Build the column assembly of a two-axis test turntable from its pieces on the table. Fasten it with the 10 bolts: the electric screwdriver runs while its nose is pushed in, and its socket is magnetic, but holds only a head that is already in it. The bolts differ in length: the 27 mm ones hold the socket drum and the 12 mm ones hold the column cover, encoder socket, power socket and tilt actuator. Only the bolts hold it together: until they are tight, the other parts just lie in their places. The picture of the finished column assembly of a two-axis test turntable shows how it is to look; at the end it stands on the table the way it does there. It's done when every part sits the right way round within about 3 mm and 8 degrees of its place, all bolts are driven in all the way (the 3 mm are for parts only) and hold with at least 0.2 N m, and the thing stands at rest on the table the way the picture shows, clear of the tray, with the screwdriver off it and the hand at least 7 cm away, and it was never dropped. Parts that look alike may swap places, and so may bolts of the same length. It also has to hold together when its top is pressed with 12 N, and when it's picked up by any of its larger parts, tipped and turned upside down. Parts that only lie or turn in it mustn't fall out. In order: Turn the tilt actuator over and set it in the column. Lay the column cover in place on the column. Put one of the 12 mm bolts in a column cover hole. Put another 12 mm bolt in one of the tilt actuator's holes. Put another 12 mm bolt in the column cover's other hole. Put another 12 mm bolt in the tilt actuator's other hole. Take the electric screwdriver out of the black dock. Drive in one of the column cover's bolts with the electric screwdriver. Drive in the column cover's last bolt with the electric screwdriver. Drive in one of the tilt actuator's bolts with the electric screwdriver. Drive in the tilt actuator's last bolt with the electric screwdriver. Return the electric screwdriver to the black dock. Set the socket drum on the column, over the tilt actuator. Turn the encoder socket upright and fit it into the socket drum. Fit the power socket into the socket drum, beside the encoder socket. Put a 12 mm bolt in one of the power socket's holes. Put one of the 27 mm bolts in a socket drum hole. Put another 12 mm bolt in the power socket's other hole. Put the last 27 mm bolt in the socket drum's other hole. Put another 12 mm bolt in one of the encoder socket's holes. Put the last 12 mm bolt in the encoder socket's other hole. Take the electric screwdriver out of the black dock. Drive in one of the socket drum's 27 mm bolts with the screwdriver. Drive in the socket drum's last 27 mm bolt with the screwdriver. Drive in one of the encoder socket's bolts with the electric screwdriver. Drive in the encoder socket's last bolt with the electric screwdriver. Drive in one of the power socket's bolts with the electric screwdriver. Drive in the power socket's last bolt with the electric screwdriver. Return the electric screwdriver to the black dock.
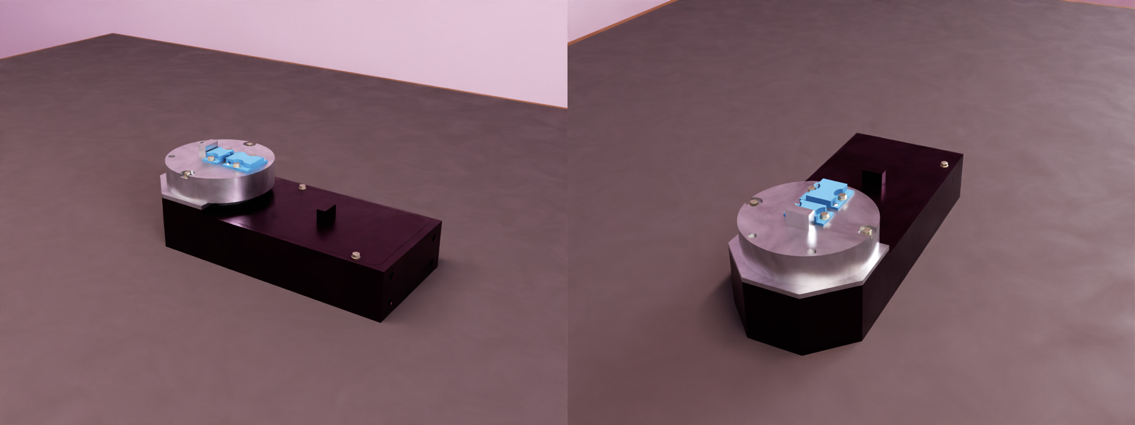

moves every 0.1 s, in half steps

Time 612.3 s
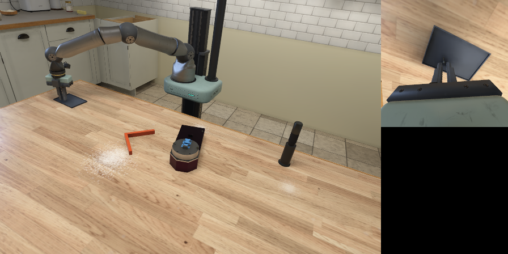C532 R343648540499600500600501494010e426564565

R500508500
R499510498500502500500
R499510498
R498508501
hold
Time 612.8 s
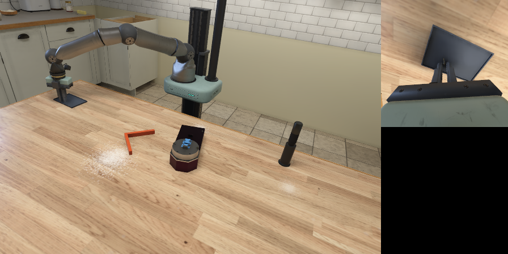C532 R342650539499600500600501492010e426565565

R500504503
hold
hold
hold
hold
R500504503500500500490
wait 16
R500502500
R500498500
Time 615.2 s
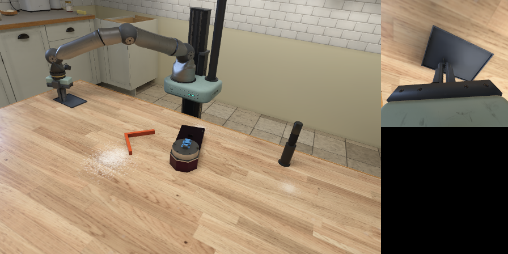C532 R342650540499600500600501492006e426565565

R499490498
R499482498
R502476499
R503472498
R514472489497498500500
